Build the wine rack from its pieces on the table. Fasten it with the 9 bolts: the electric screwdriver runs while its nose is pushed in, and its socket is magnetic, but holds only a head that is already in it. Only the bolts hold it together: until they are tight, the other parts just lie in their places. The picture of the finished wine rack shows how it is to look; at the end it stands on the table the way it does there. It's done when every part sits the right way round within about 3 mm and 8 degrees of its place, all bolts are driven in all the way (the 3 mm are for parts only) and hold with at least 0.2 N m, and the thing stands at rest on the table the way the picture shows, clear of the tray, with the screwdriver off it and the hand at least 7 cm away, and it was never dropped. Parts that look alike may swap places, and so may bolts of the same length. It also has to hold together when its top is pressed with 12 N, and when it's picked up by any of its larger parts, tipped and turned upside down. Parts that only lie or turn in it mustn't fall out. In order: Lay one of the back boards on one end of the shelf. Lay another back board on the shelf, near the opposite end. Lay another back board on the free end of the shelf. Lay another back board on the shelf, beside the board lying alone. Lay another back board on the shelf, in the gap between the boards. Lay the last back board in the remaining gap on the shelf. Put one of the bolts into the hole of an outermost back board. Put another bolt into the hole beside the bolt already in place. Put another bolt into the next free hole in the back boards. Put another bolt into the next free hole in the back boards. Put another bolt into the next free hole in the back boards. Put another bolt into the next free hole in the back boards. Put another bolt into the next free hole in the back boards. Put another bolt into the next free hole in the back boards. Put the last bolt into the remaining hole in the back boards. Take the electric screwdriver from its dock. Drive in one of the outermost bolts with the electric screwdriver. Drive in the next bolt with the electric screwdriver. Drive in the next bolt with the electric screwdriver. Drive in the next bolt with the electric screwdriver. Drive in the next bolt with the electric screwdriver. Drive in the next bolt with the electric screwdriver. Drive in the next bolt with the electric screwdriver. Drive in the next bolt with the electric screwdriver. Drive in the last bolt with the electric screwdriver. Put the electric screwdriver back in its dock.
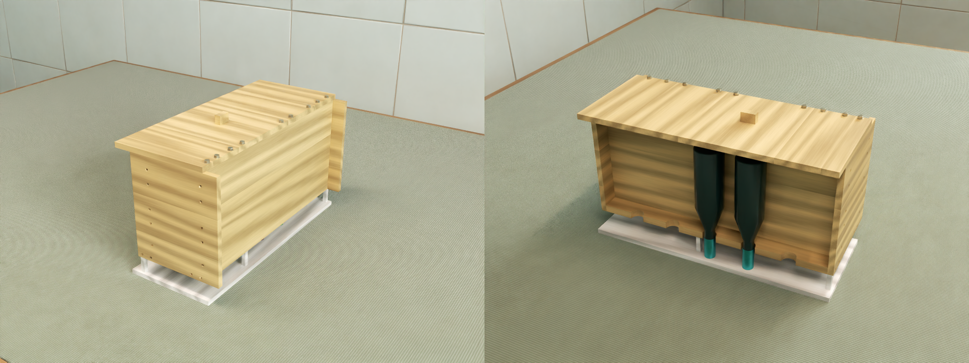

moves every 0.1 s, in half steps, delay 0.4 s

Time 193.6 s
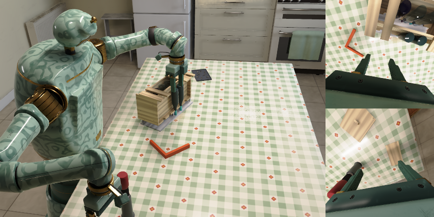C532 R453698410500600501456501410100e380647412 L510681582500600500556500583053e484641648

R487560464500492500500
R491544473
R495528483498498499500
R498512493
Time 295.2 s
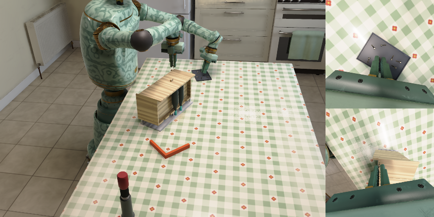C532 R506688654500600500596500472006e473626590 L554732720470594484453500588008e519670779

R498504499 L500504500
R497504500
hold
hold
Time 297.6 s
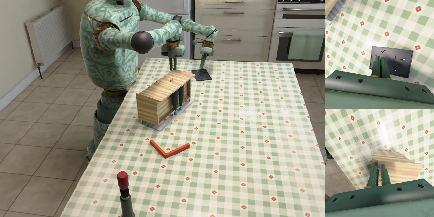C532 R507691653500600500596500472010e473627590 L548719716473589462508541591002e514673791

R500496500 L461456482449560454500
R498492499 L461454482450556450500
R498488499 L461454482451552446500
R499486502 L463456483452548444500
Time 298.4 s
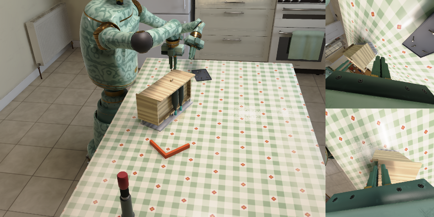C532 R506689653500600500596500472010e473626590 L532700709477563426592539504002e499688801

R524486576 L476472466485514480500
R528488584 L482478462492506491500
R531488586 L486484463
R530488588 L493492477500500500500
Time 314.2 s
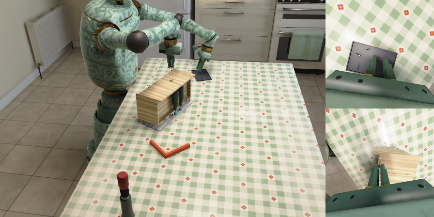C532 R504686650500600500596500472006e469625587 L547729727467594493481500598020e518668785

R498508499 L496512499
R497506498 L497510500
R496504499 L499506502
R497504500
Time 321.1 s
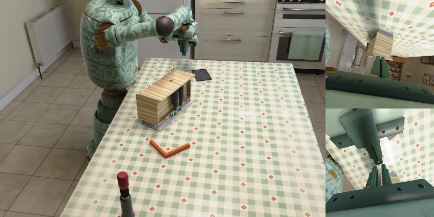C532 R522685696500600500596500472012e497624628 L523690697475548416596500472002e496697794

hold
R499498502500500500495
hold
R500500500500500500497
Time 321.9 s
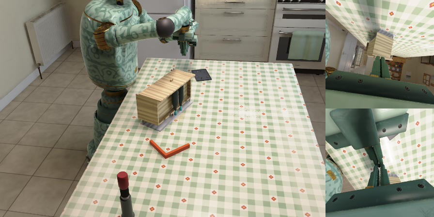C532 R522686696500600500596501472006e497625628 L523690698476548416596500472002e496697794

hold
L497498500500500500518
hold
hold
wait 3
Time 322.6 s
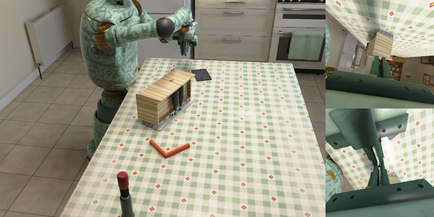C532 R522686695500600500596501472006e497625628 L522690697476548416596500472020e496697794

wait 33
R497494498 L501502506
R493482489 L507508523
R487472474 L512514540502498504500
R477478446 L516518538508488516500
R468490421 L519524528516478531500
R463498409 L522528515527466547500e509482515
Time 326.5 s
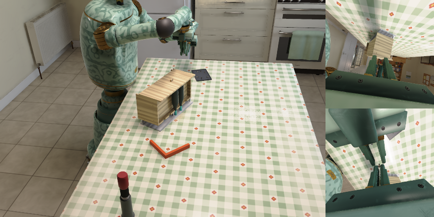C532 R521685694500600500596500472006e496624627 L523690700476548416596500472020e495696796

R461500408 L524530509531458558500
R460500409 L523532506533452562500
R460498409 L525532504534448563500
R461500408 L526532506533446562500
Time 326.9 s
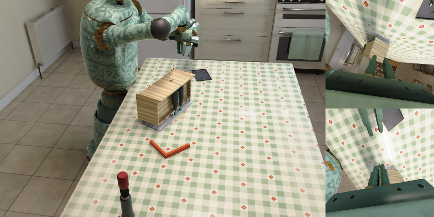C532 R515682679500600501596500472006e489622612 L528696706478552418596524489020e495694801

R462502410 L526532506531442561500
R466502421 L525532507532440559500
R471506433 L526532506531440558500
R481512454 L526532506528438555500e517486491
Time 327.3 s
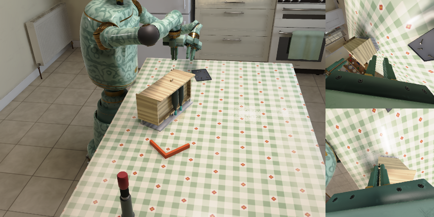C532 R507682660500600501596500472006e476622594 L533703707481563425571562533020e499688802

R490516474 L525532504529434554500
R495514491 L525532507528432551500
R498512499 L525532507528432548500
L523530506527430547500
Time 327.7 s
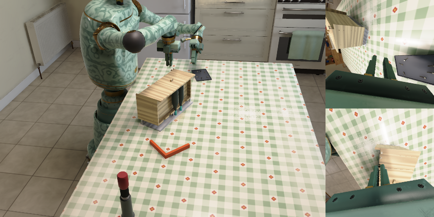C532 R500683646500600501596500472006e463625583 L539711708484572432517570570020e504683801

L525530504525428546500
L525530504525428543500
L522530505523432539500
L516526505519438531500
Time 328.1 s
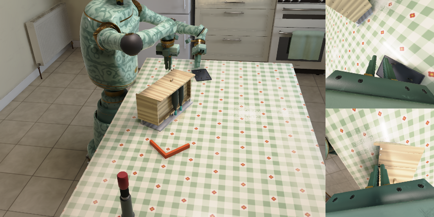C532 R500686645500600500596501472006e463626583 L545718709488580442455548575020e508679799

L510524503516444525500
L506520502514454521500
L503518502512462517500
L500514503508472512500
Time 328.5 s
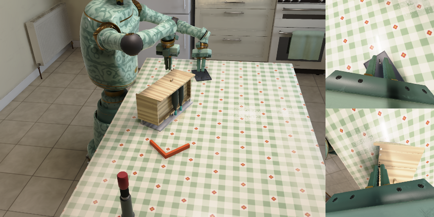C532 R500686644500600500596500472006e463626583 L549725710491587451413517546020e511677795

L499508502504480508500
hold
hold
L500500500
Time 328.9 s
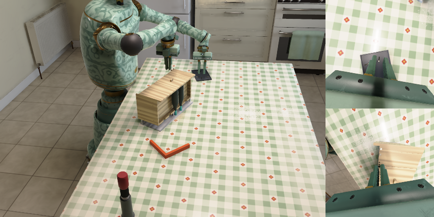C532 R500686644500600500596500472006e463626583 L550729711493590456402502520020e512676794

hold
hold
hold
hold
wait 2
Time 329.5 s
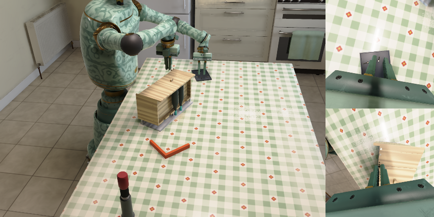C532 R500686645500600500596500472006e463626583 L550729711493590456401500516020e512676794

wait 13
L498500499500500500489
R500504500 L498508493
R499512502 L496520486
R499514502 L497522485
R500510500 L499516492
R498506499 L500512497501500498500
R498504499 L498510499
R498504499
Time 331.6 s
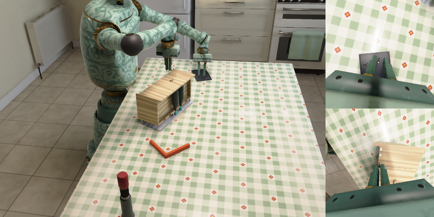C532 R500688645500600500596500472006e463627583 L550732709493590456401500516020e512678791

R498504499
hold
R499500502
L499500502500500500493
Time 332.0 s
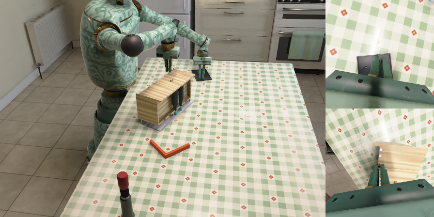C532 R500689644500600500596500472006e463628583 L550735708493590457401500516008e512679790

hold
hold
hold
L500500500
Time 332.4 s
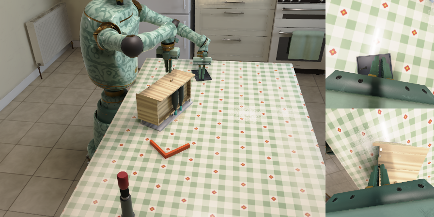C532 R500690644500600500596501472006e463628582 L550735708493590457401500516008e512679790

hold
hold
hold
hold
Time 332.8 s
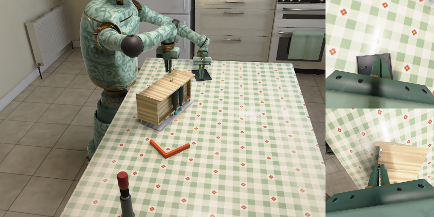C532 R500690644500600500596500472006e463628583 L550735708493590457401500516002e512679791

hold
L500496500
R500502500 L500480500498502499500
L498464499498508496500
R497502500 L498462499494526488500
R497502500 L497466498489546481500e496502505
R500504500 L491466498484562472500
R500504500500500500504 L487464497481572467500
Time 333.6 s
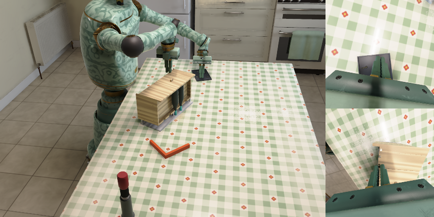C532 R500690644500600500596501472006e463628583 L550731708493590456402502518002e512677791

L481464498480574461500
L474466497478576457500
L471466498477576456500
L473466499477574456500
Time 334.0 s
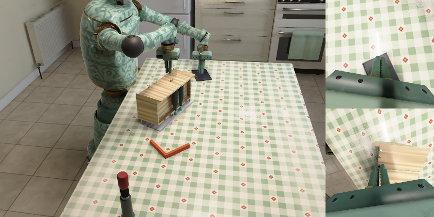C532 R500691644500600500596500472009e463628582 L549723708491586450421524556002e511678794

R500498500 L473464496476572453500
R500496500 L471464498476572450500
R499492502 L471462498474570449500
R497490500 L471464498474568449500
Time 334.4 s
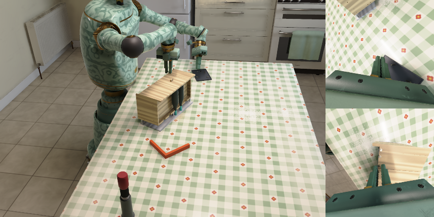C532 R500691644500600500596501472010e463629582 L543716707488580441474554580002e508680798

R498486499 L473464499474566446500e481520505
R500482500500500500506 L473464499471564443500
R504478514 L471464498472564442500
R511478532 L473464499472562442500
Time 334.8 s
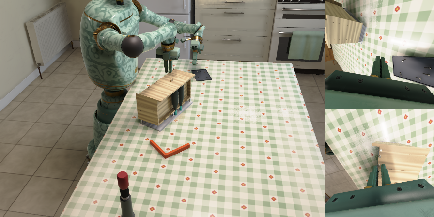C532 R500690644500600500596501472010e463628582 L537708707484573434538566564002e505682801

R522482556 L476466498472558442500
R530484575 L476468498472554442500
R534486586 L478470495474548446500e483526492
R534486589 L479474491476542453500
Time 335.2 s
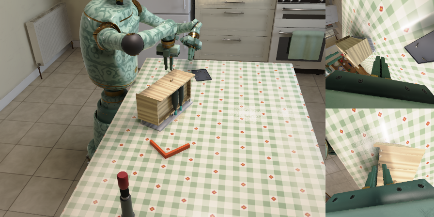C532 R501686647500600501596501472016e466625585 L531700706481566427585548521002e501686802

R535488587 L479478481483530466500
R535488587 L478478473489518478500
R534486586 L483480466495508491500
R534486586 L487486464
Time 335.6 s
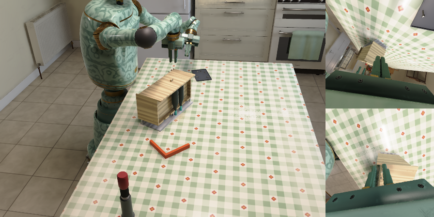C532 R509683665499600500596501472016e481623599 L526694705478558422598511481002e497691801

R532488579 L492492478
R528492568
R520498552
R512502533
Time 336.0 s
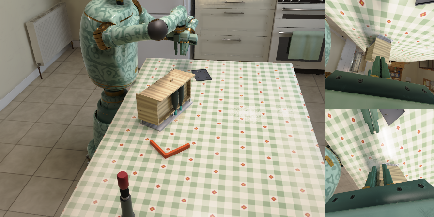C532 R517680684499600500596501472016e491621616 L523690699477557421596500472002e499692796

R506502515 L500500500
hold
R500500500
hold
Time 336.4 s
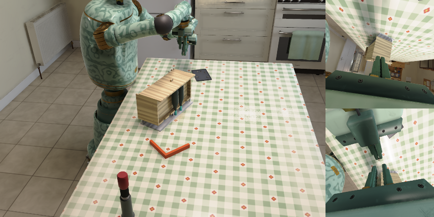C532 R521679695499600500596501472016e496621627 L522690698477557421596500472002e500692795

hold
hold
hold
hold
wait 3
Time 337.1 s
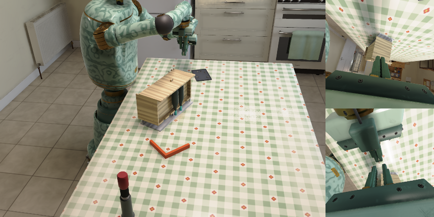C532 R522680696500600500596501472016e496621628 L522690698477557421596500472002e500692795

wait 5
R500504500500500500496
R500518500
R497528500
R497524500
R498516499
R497510500
R497508500
hold
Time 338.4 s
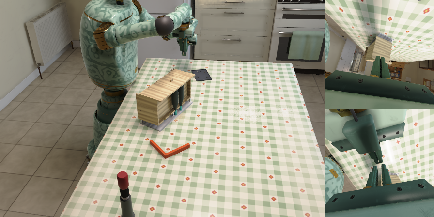C532 R522684696499600500596501472012e497624628 L522690698477557421596500472002e500692795

R500500500
R500498500498500499495
hold
hold
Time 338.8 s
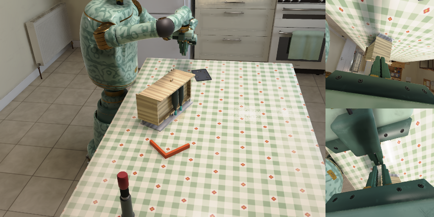C532 R521686696499600500596501472012e497625628 L522690698477557421596500472002e500692795

R498500499500500500497
hold
hold
hold
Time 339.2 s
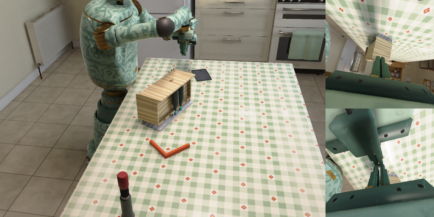C532 R522686696500600500596500472006e497625628 L522690698477557421596500472002e500692795

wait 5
L500498500500500500518
hold
hold
hold
hold
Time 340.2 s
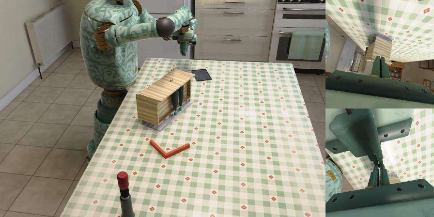C532 R522686696500600500596500472006e497625628 L522690698477557421596500472007e500692795

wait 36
R497492495 L501502511
R491476483 L508508532
R482472462 L513516544501506493500
R468482434 L516524544502516478500
R462494410 L518530538504528460500
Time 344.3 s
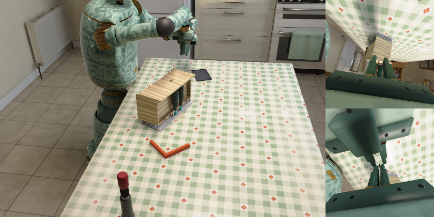C532 R521686695500600500596500472006e497624627 L523690699477557421596500472020e499692796

R459498401 L521536535507540444500e497506498
R458500402 L523540532508550435500
R457500404 L525542533511554432500
R457500404 L527542534512558433500
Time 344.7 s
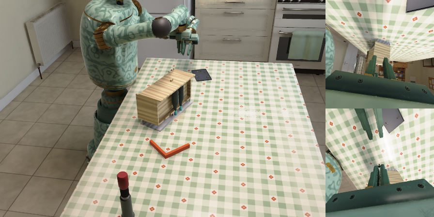C532 R516682682501600500596500472006e491622614 L527695708478561424591485462020e497691801

R458502402 L525542533513562436500
R460502406 L525540533516564438500
R463502414 L527540534516566441500e498510483
R468506431 L527540534518570445500
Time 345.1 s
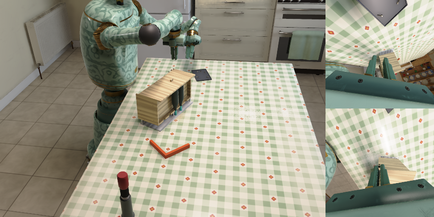C532 R506682661501600500596499472006e477622595 L532704715484575436552452430020e497693799

R479512453499500502500 L525540533520572449500
R488516473 L525540533520572452500
R496516489 L525540533522572456500e492518481
R497510498 L525536530521568461500
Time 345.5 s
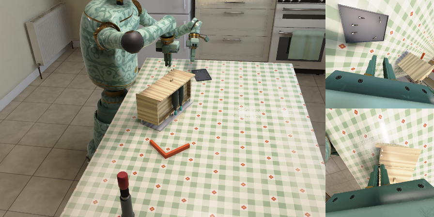C532 R498683643501600500596500472006e460625582 L538713722491587452489451414020e496695796

R498504499 L520530523521562468500
R500500500 L513526518518554474500
L509526515516544480500
L505522509514534486500
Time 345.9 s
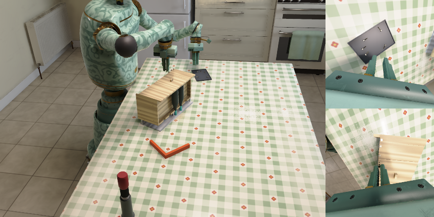C532 R497686640500600500596500472006e457627579 L544722729500595468433476430020e495698793

L502516504510526490500
L499510502505516494500e495510491
L499504502502506497500
L500500500
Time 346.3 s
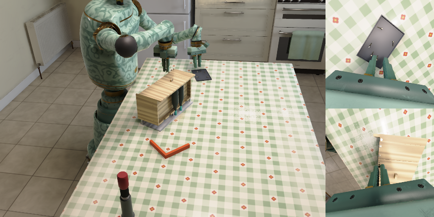C532 R497686640500600500596500472006e457627579 L546728732506598479410496456020e494700791

hold
hold
hold
hold
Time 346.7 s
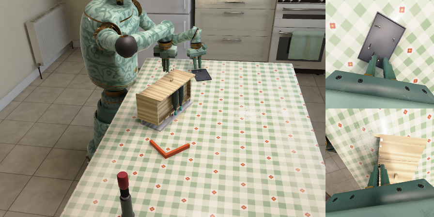C532 R497686640500600500596500472006e457627579 L546729733508598481407500463020e493701790

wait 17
R499502502 L500508497500500500489
R499510502 L502520494
R499514502 L502526494
R497512500 L501520496
R497508500 L500514497
R498504499 L498510499
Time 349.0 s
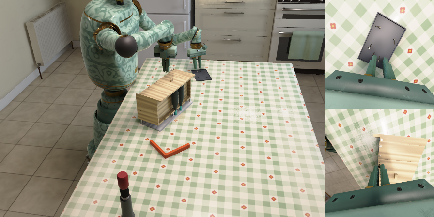C532 R497687640500600500596500472006e457627579 L546731732507598481407500462008e493702789

R498504499 L499506502
R498504499 L500502500
L500500500
hold
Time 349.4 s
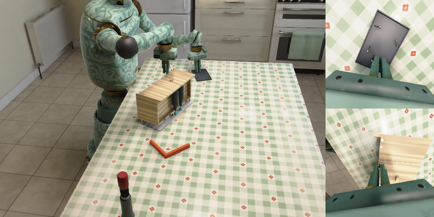C532 R497689640500600500596500472006e458628579 L547735731507598481407500462008e491703788

L500500500500500500493
hold
hold
hold
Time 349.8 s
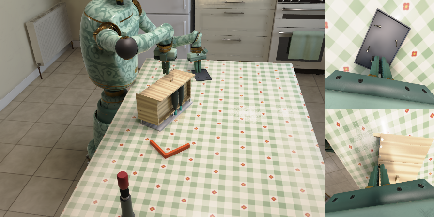C532 R497690640500600500596500472006e457629579 L547735731508598481407500463008e491703788

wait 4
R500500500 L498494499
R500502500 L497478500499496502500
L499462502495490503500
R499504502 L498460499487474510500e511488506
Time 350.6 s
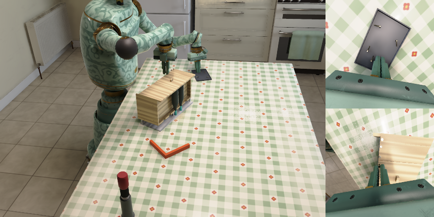C532 R497690640500600500596500472006e457629579 L547735731507598481407500463002e491703788

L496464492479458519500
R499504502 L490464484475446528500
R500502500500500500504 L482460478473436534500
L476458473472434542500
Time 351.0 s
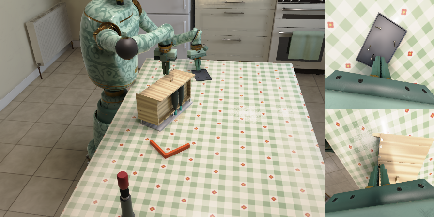C532 R497690640500600500596500472006e458629579 L547729731506597477412495454003e493701789

L471458469473434547500e500494513
L471460469473434550500
L474462469476436552500
L474460469478440557500
